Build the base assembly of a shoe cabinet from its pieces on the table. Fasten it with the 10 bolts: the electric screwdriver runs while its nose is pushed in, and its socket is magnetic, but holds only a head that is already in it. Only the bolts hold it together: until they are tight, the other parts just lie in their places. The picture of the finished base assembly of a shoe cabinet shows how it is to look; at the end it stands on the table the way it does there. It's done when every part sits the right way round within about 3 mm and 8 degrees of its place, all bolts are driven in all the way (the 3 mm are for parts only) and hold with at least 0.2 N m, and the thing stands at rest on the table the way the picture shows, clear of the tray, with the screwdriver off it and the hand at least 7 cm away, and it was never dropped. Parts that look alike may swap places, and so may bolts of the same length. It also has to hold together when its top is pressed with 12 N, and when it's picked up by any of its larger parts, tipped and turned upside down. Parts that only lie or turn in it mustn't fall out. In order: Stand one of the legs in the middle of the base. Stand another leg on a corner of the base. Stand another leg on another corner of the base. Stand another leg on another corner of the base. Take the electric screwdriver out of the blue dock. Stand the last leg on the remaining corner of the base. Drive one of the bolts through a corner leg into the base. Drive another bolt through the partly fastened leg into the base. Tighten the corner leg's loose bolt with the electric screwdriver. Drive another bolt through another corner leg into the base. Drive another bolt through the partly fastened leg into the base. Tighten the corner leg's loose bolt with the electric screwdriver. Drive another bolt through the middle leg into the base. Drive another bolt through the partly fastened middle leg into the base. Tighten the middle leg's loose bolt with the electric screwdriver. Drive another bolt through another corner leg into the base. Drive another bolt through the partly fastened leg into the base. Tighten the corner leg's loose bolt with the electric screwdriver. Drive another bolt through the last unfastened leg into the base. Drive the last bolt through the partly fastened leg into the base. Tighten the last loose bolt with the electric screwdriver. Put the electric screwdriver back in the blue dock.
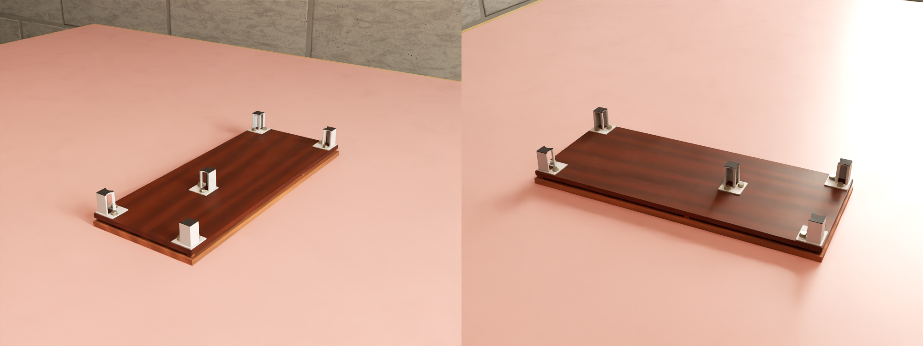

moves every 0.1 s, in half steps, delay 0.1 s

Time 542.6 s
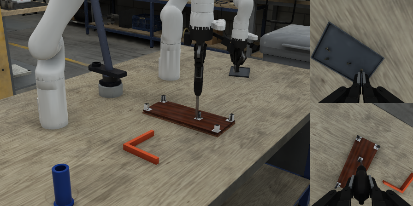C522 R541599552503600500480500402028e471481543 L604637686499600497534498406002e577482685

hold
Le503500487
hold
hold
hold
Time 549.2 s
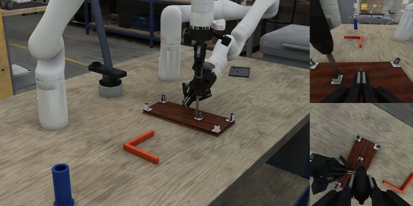C522 R541599552503600500480500402028e471481543 L530631566442547433423496564002e627559669

L497512497
hold
hold
hold
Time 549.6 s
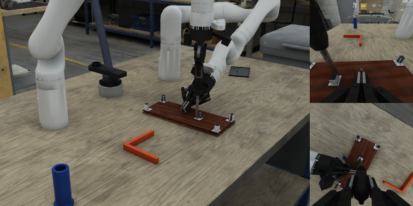C522 R541599552503600500480500402028e471481543 L530634565442547433423496564002e627560668

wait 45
L499502498
L499504498
R500500500 L500508500
L501508502
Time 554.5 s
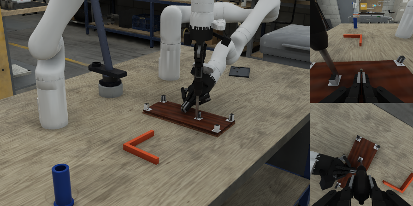C522 R541599552503600500480500402028e471481543 L530634565442547433423496564002e627561668

L500506500
R500500497
hold
hold
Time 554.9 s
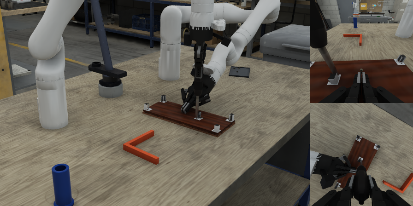C522 R541599551503600500480500402028e471481543 L530635565442547433423496564002e627562668

R503500500
R503498503
R500500503
R497500503
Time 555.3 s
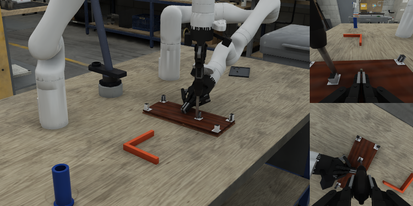C522 R541599552503600500480500402028e472481543 L530635565442547433423496564002e627562668

R497500500
R497500497
R499500496
R503500497
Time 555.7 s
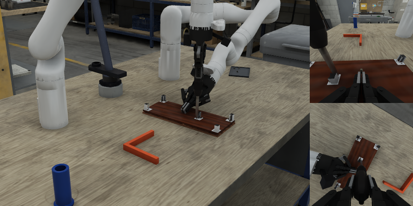C522 R541599551504600500480501402028e471481543 L530635565442547433423496564002e627562668

R504500499
R501500502
hold
R498502501
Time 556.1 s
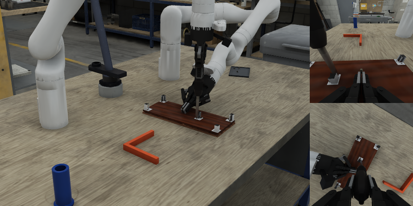C522 R541599551503600500480500402028e472481543 L530635565442547433423496564002e627562668

hold
hold
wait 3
Le498490491
hold
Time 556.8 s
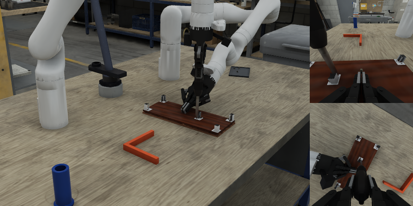C522 R541599551503600500480500402028e471481543 L530635565442547433423496564002e627561668

hold
R500504500
R500506500
R500510500
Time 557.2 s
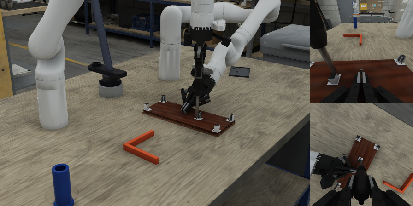C522 R541599551503600500480500402028e471481543 L530635565442547433423496564002e627561667

R500510500
hold
R500508500
hold
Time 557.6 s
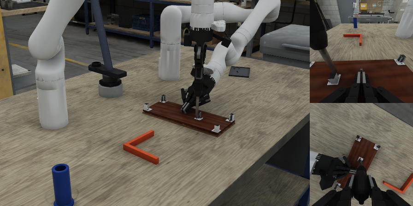C522 R541599551503600500480500402028e472481543 L530635565442547433423496564002e627561667

hold
R500510500
hold
hold
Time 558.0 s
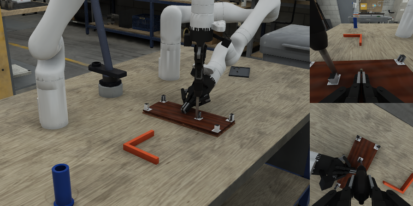C522 R541600552503600499480500402028e472481543 L530635565442547433423496564002e627561667

hold
R500510500
hold
hold
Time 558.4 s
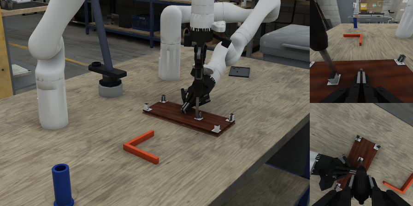C522 R541600552503600499480500402028e472482543 L530635565442547433423496564002e627561667

hold
R500510500
hold
hold
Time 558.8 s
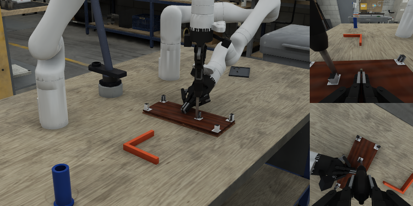C522 R541600552503600499480500402028e472482543 L530635565442547433423496564002e627561667

R500510500
hold
hold
R500510500
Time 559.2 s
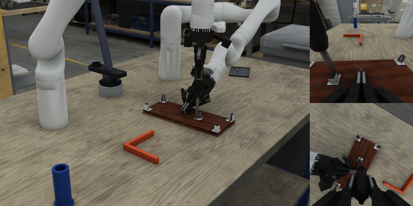C522 R541600552503600499480500402028e472482543 L530635565442547433423496564002e627561667

hold
hold
hold
hold
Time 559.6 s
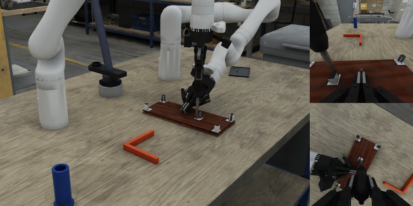C522 R541600552503600499480500402028e472482543 L530635565442547433423496564002e627561667

hold
hold
hold
hold
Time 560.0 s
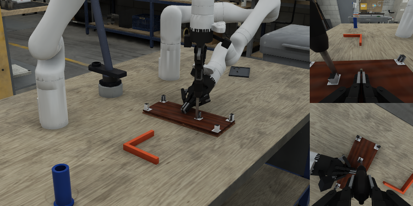C522 R541600552503600499480500402028e472482543 L530635565442547433423496564002e627561667

hold
hold
hold
hold
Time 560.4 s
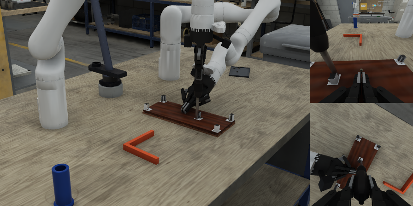C522 R541600552503600499480500402028e472482543 L530635565442547433423496564002e627561667

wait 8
R500502500
R500494500
R500490500
R500488500
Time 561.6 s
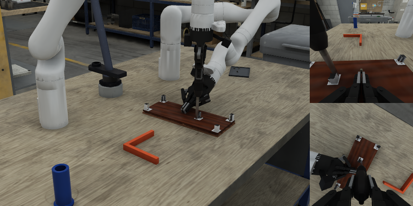C522 R541600552503600499480500402028e472481543 L530635565442547433423496564002e627561667

R500484497
R499484496
R501494492
R508498488
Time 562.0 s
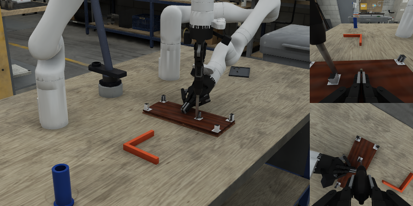C522 R541598551503600500480500402028e471481543 L530635565442547433423496564002e627561667

R518498491
R523500500
R519500511
R510500515
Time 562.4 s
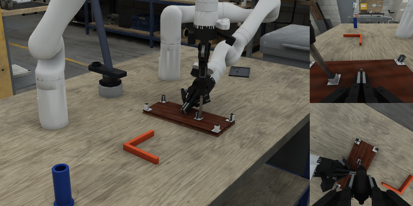C522 R545598550503600500480500402028e474483542 L530635565442547433423496564002e627561667

R502498512
hold
hold
hold
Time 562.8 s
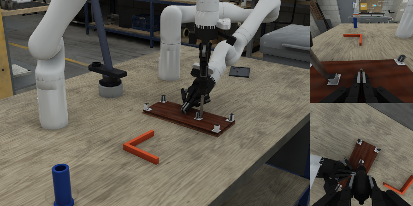C522 R545598552503600500480500402028e474483543 L530635565442547433423496564002e627561667

R500498500
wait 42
R498500501
R498502501
R498504501
hold
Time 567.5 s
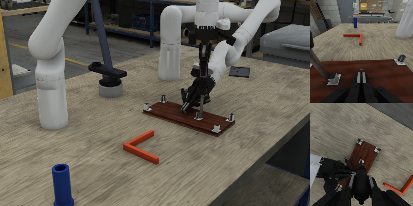C522 R545598552503600500480500402028e474483543 L530635565442547433423496564002e627561667

R499502498
hold
R502500499
hold
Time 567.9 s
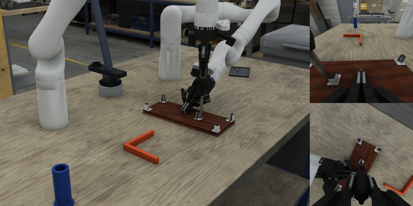C522 R545599552503600500480500402028e474483543 L530635565442547433423496564002e627561667

R501500502
R500500503
R497500503
R496500501
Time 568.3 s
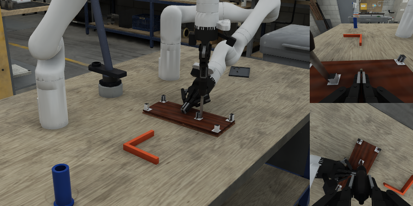C522 R545599552503600499480500402028e474483543 L530635565442547433423496564002e627561667

R497500497
hold
R503500497
R504500499
